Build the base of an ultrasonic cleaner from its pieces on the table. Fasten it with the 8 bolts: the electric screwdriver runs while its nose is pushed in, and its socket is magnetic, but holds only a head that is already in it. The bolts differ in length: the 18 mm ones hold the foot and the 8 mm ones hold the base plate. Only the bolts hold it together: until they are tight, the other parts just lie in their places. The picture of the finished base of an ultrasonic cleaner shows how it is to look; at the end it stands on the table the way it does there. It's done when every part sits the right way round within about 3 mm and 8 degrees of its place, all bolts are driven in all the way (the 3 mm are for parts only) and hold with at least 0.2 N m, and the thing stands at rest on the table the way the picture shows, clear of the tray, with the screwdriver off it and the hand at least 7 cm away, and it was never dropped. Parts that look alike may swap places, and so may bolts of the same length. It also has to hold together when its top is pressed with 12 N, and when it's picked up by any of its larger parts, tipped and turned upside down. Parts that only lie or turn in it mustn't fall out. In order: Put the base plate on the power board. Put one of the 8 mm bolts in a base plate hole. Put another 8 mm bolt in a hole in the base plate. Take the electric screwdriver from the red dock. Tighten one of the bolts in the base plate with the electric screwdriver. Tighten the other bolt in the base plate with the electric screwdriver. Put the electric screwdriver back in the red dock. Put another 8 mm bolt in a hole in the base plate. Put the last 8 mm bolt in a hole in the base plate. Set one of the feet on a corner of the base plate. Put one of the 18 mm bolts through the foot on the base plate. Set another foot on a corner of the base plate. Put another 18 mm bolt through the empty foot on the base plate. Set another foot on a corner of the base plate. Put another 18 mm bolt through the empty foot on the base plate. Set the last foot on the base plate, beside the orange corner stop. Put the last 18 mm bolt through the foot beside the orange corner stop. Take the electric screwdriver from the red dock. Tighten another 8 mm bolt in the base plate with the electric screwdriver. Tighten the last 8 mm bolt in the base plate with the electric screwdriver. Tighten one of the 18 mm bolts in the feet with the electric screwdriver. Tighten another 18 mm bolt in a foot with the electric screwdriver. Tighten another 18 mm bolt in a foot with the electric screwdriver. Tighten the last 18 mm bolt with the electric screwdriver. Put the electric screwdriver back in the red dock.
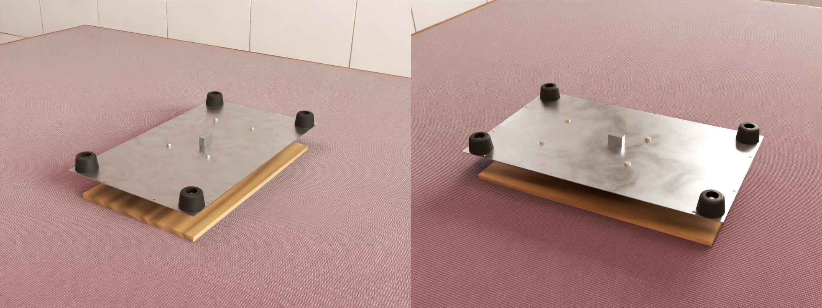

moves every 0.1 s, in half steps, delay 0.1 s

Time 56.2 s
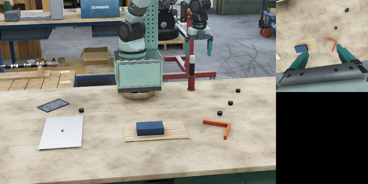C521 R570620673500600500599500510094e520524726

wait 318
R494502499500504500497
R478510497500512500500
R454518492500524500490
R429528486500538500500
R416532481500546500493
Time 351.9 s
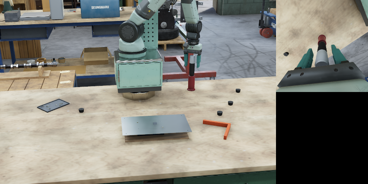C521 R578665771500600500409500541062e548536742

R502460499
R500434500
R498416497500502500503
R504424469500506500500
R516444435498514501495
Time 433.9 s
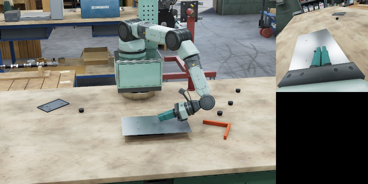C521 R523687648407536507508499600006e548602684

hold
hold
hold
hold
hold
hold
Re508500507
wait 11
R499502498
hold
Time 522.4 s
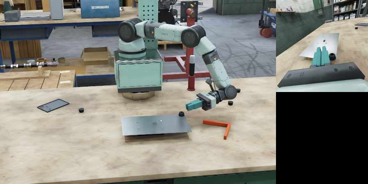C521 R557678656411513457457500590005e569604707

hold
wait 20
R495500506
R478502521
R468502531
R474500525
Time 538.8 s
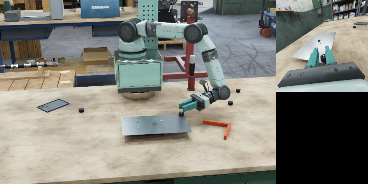C521 R551679663411516458458500591031e572597713

R568474557514526459500
R577486562513528455508
R586498568511530452500
R590508573510532450507
R589514571509532448500
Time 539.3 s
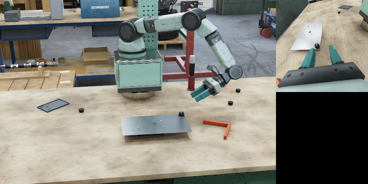C521 R569674677416551481479502598047e569584713

R588516567506530448500
R589516565501530449500
R589518568500530450500
R589520568497530450500
R588524567496528448500
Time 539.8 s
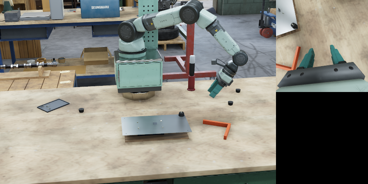C521 R594678696447585502507502600054e566575713

R588530564491528449500
R586536561491528452500
R577538552490524457500
R560540540490518467500
R536538525494512479500
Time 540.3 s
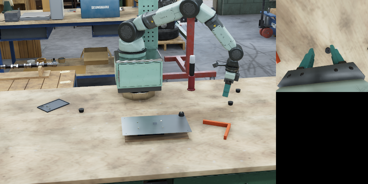C521 R617686712490599503533501595054e567569720

R512532509
R501522502
R500510500499500498500
hold
R500500500
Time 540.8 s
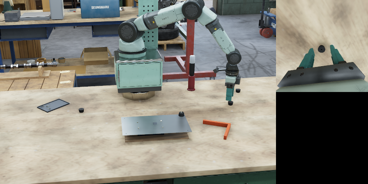C521 R622693715499600500538500593054e570572723

hold
hold
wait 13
R500506497
R501512494500500500496
R501518494
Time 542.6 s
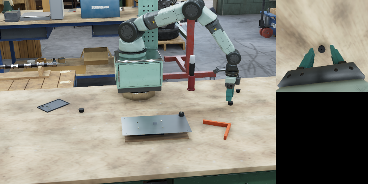C521 R622693715499600500538500593054e570572723

R502522496
R502524499
R500522500500500500496
R500514500
R500508500500500500496
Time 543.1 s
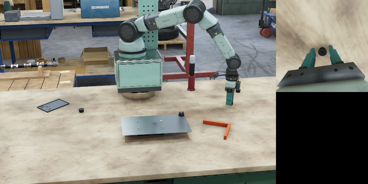C521 R622699714499600500538500593046e572577722

R501504502
R500502500500500500496
R500500500
R500500500500500500496
hold
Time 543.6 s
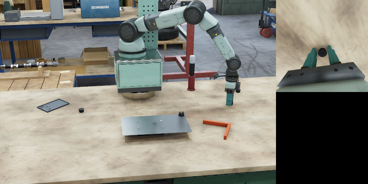C521 R622700714499600500538500593034e572578722

R500500500500500500496
hold
R500500500500500500496
hold
R500500500500500500496
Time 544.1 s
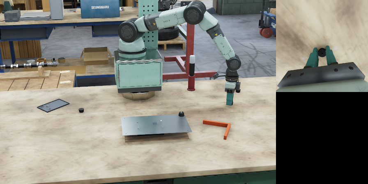C521 R622700714499600500538500593027e572578722

hold
R500500500500500500496
hold
hold
hold
hold
Re502498509
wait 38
R500490500
R499472498
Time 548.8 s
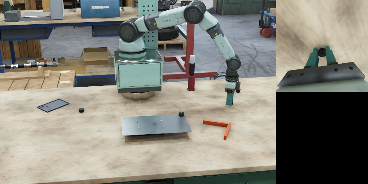C521 R622700714499600500538500593027e572577723

R485454494502508503500
R456446481506522511500
R430448470509536518500
R412458466514546522500
R407470467517550522500
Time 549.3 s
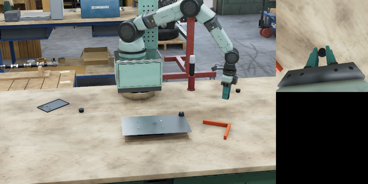C521 R613688710492600504552500586027e567568720

R405476464520552523500
R408478464522550519500
R412480466522550516500
R416482465524548515500
R414486459524548512500
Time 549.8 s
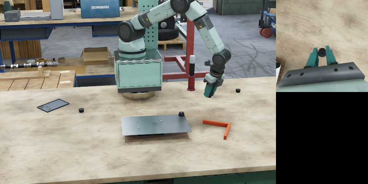C521 R589681701483594529585500552027e554561706

R415486451523544508500
R415486441523542508500
R422488436522540506500
R425490431520538503500
R430492430520536500500
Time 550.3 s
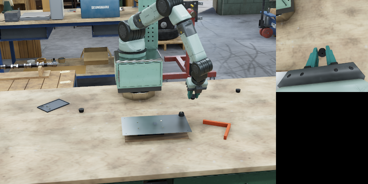C521 R566677687493584554599500512027e535562689

R433492431520536500500
R430492437522540499500
R425492444524546495500
R417494447527550492500
R421496455526550491500
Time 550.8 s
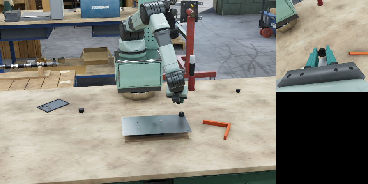C521 R544675667523569569595499469027e509572673

R419496459525552486500
R417496463524552485500
R416498468522552483500
R416502471520552480500
R412508476519552478500
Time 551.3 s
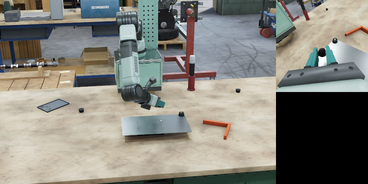C521 R523674657559550563573500432027e486579669

R411510482516552478500
R412512489512552476500
R406516495511554474500
R413520501508548474500
R426528505504540479500
